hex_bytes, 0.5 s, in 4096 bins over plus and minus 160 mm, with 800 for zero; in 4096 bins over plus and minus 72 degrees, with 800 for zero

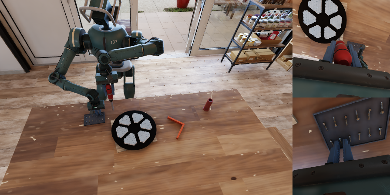R -315 964 675, 0 100 0, -98 0 -19, 10. L -181 655 599, 6 97 -25, -98 0 -21, 30. Base. Camera 983, 3 75 66, 100 -4 0

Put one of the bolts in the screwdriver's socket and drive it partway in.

804802831800800800E80800800800800800800FFF800800800
